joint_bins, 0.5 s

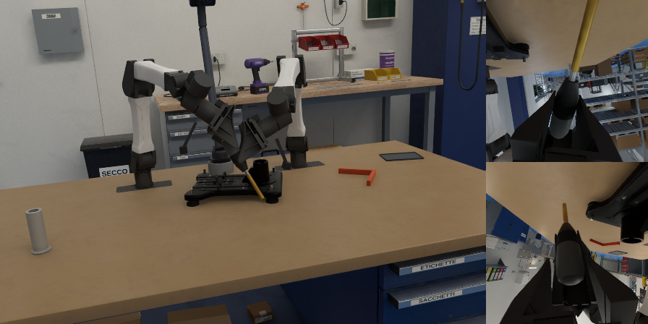R joints 28 6 95 35 58 -55, 429 -37 957, 28 75 -60, -93 6 -37, 58. L joints 27 16 100 13 40 -53, 441 -18 915, 9 -91 -40, 94 -5 33, 37. Camera 1686 -300 1251, -94 22 -26, 24 97 -6

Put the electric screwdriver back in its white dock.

128 128 129 128 128 128 196 128 128 128 128 128 128 92
